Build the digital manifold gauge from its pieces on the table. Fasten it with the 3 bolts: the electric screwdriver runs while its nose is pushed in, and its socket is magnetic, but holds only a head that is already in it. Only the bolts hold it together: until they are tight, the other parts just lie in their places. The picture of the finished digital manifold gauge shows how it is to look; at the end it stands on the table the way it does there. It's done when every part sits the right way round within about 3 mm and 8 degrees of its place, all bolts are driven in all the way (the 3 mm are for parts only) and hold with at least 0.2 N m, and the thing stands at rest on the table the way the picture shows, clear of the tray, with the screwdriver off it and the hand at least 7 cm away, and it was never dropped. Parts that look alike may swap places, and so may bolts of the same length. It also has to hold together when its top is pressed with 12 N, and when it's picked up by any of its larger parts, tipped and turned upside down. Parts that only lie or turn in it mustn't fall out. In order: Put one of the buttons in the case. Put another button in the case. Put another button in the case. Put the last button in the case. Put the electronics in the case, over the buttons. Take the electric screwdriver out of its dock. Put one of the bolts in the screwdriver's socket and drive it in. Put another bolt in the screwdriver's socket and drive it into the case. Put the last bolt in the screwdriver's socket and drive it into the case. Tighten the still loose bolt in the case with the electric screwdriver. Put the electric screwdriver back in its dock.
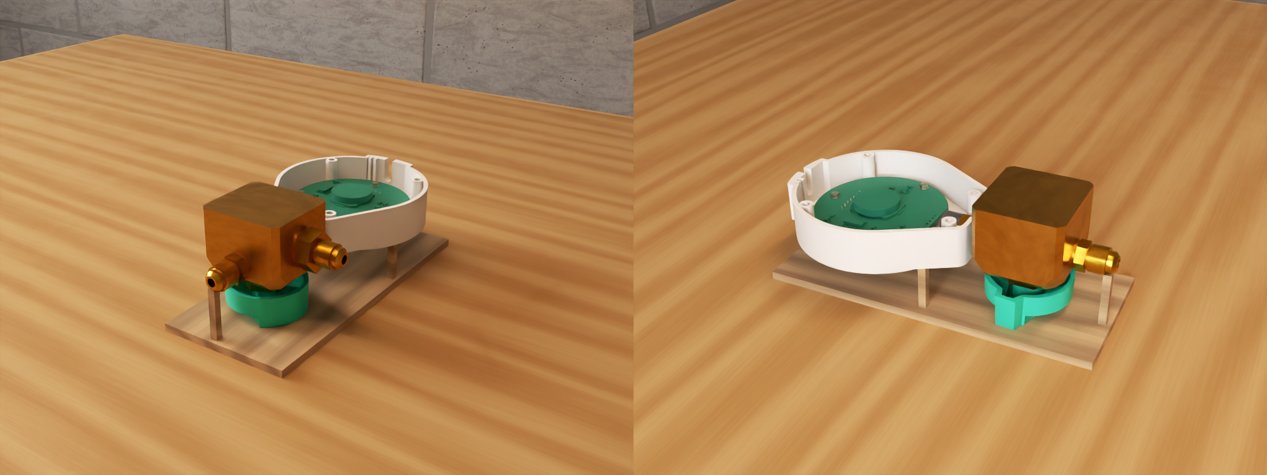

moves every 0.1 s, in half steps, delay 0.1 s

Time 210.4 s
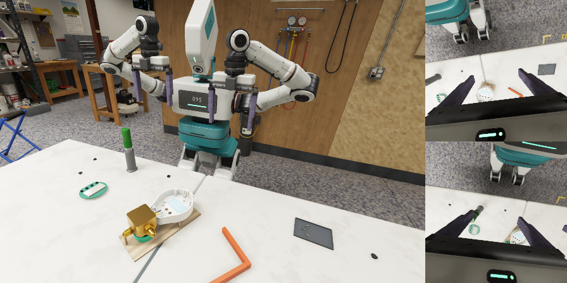C527 R445557445500600500594500466128e392524484 L519565414500600500594500465128e584532428

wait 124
R500498500 L500498500
R500492500 L500492500
R500482500e500480500 L500480500e500480500
R500470500e497466499 L500470500e502466499
R500460500e497458499 L500462500e502458499
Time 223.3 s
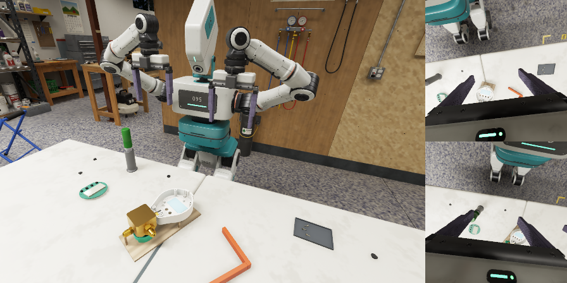C527 R445555445500600500594500466128e392522484 L519563414501600500594500465128e584530428

R500454500e500452500 L500454500e500452500
R500446500e500444500 L500444500e500444500
R500438500e499438498 L500438500e502438499
R500432500e496430498 L500434500e502432496
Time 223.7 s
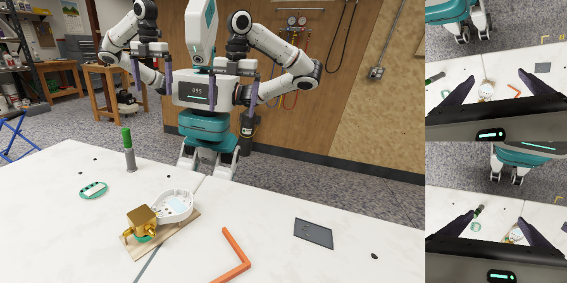C527 R445546445500600500594500466128e392512485 L519554414500600500594500465128e584519429

R500430500e492424495 L500432500e503426494
R500430500e489420493 L500430500e507422491
R500430500e484418489 L500430500e508420486
R500434500e478418483 L500434500e512420481
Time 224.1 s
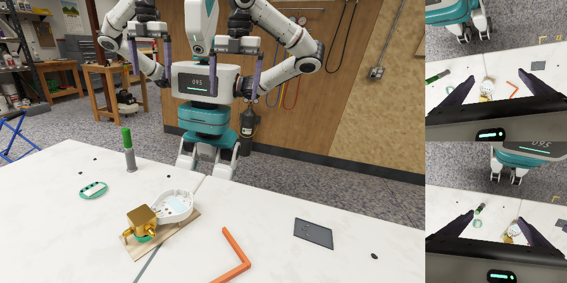C527 R445529445501600500594500466128e394498487 L519537414500600500594500465128e583505431

R500438500e475422478 L500438500e514424476
R500442500e472426472 L500444500e515428470
R500450500e467432468 L500450500e515436466
R500458500e466440467 L500458500e516444465
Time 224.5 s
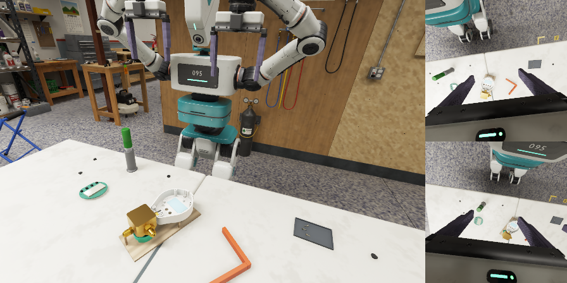C527 R445515445501600500594499466128e396484489 L519523414500600500594500465128e582492433

R500468500e465450465 L500470500e515454463
R500480500e468462465 L500482500e516466465
Re471474471 L500492500e515478470
Re477484477 Le512486477
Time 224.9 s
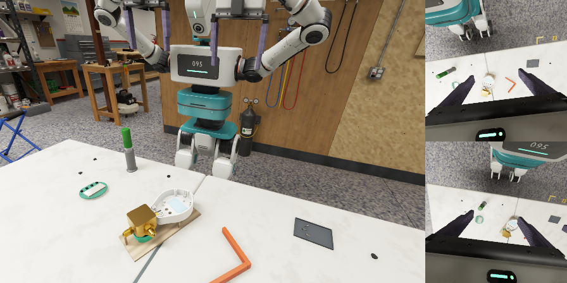C527 R445508445501600500594499466128e395477487 L519516414500600500594500465128e583484431

Re485488486
hold
hold
hold
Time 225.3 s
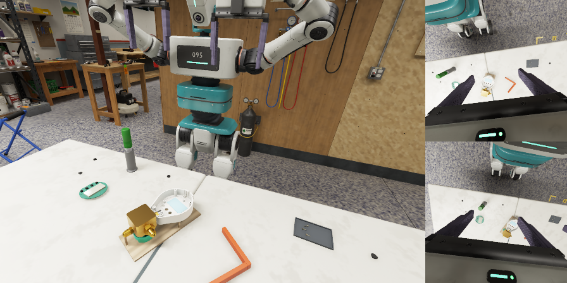C527 R445508445500600500594500466128e392475484 L519516414500600500594500465128e585482429

hold
R500498500
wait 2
B500500501
R503500498 L503500501 B498500506
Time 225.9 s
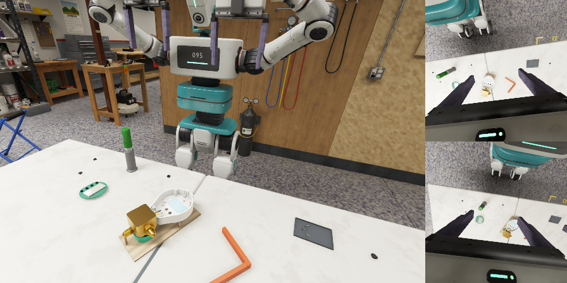C527 R445508445500600500594500466128e392475484 L519516414500600500594500465128e584482429

R509500495500496500500 L513500502500496500500 B496500516
R517498490500494500500 L525498506500494500500 B494500527
R525498487500492500500 L533498508500492500500 B491500537
R527500486500492500500 L535500507500492500500e528500520 B488499546
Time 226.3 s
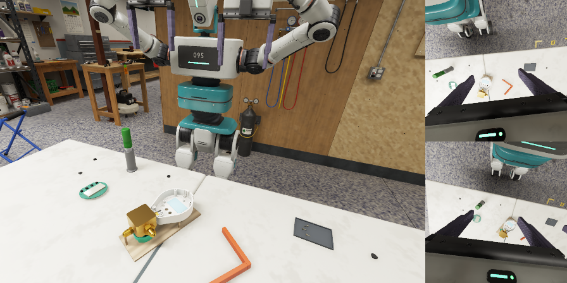C527 R451508443500600500596500472128e396475480 L527516417501600500596500472128e591483435

R526500489498492501500 L532500511500492500500 B486499554
R524498493498492501500 L527498514500492500500e525498522 B485499561
R523498491500492500500 L525498511500492500500 B484499567
R520500495500494500500 L522500510500494500500e517500520 B483499572
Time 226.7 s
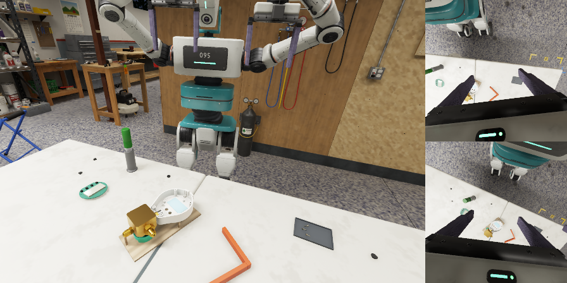C527 R472508440500600500600500495128e411474467 L552516432500600500600500494128e611483463

R517500497500496500500 L518500510500496500500 B482499575
R513498499499496498500 L513498511500496500500 B481499577
R507498500 L507498508e504496511 B481499577
R503500501 L502500503 B481498576
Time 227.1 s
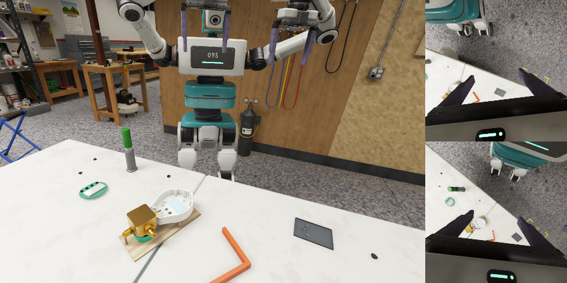C527 R498508444500600501598500522128e432474456 L577516457500600500598500521128e626484502

L498500501 B482498574
R495500499 L495500496 B483499570
R489500497500502500500 L492500491500502500500 B484499564
R486500496500504500500 L492500486500504500500 B486499557
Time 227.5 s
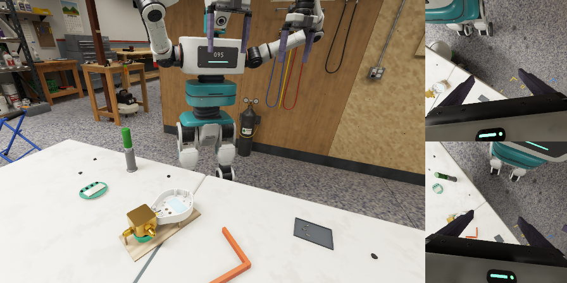C527 R517508454500600501590500544128e450474450 L591516485500600500590500543128e628483540

R481500495500506500500 L487498482502506499500e495502475 B488500550
R480500493500506500500 L487498478502506499500 B490500541
R479500492500506500500 L487502475500506500500e498502469 B493500531
R473500490500508500500 L484500470500508500500 B495500521
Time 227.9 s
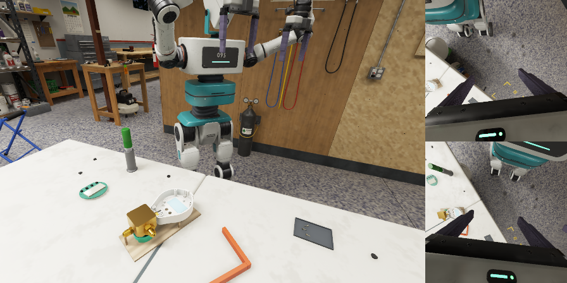C527 R526508462500600500584500554128e461475448 L595516502500600501584500554128e625482561

R471502490500510500500 L483500468500510500500 B497500510
R471500490500510500500 L483500468500510500500e494500466 B504500502
R474498492500508500500 L485500474500506500500 B516500499
R488502491 L492502479500504500500 B530500500
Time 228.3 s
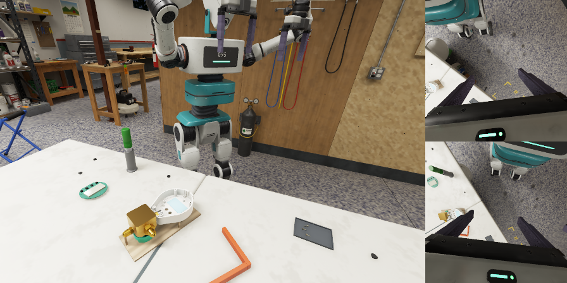C527 R523508463500600500585500552128e458475446 L594516501500600501586500552128e623482559

R498504492 L501502486 B543500500
R501502495 L502502492e502506492 B552500499
B557500499
B556500500
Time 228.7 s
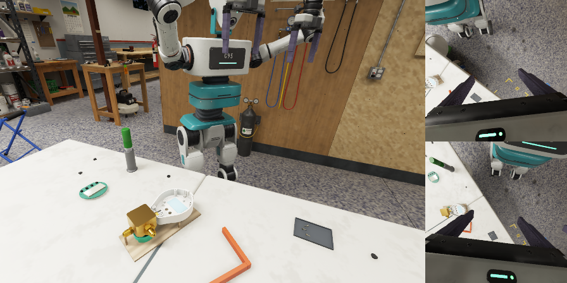C527 R529508446500600500587500550128e465475430 L601516482500600500587500549128e631482541

B551500500
B543500499
R496498505500502500500 B531500499
R498498504 B516500500
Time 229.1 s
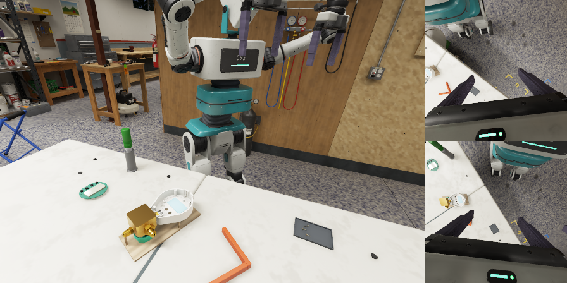C527 R540508425500600500587500550128e476475410 L612516461500600501587500549128e643483520

R496498505 B504500498
R491498505 L494498501499502498500 B500500490
R486500499500504500500e482494501 L490498487499506498500 B502500480
R479502492500508500500 L486502473500508500500 B505500469
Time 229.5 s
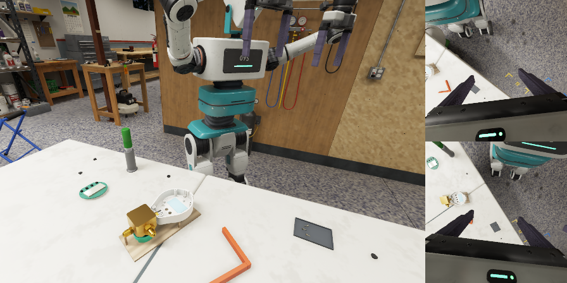C527 R540508422500600500588500548128e476476407 L613516457500600500588500548128e645482515

R475502489500508500500 L482502469501508502500 B507499460
R471500494500508500500 L479500473500508500500 B508499451
R471498498500508500500 L480498477499508498500 B509500443
R477498500500508500500e475498505 L481500479500508500500 B510500436
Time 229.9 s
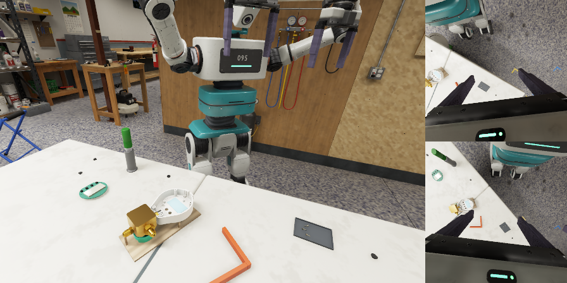C527 R525508416500600500595500531128e459475411 L603516438500600501595500531128e642481492

R481500500500506500500 L484502481500506500500 B511499431
R482500501500506500500 L484502484500506500500 B512499427
R482500501 L484500489 B512499423
R488500503500504500500 L489500493500504500500 B512499422
